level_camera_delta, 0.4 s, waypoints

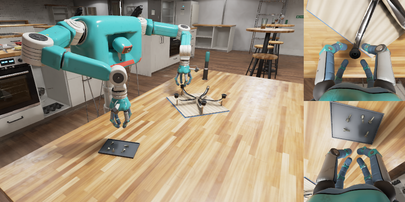R -129 425 712, 0 100 0, -68 0 74, 22, tips 0 -18 123, 17 0 123, 0 18 123, -18 0 123. L 207 420 1222, 0 100 0, 18 0 -98, 50, tips 0 32 123, 31 0 123, 0 -32 123, -32 0 123. Base. Camera 512, 0 41 91, 100 0 0

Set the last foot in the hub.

R500499500500500500499t500500500i501500500m500500500r500500500 L498474539500500501499t500499500i500500500m500500500r500500500 B500500500
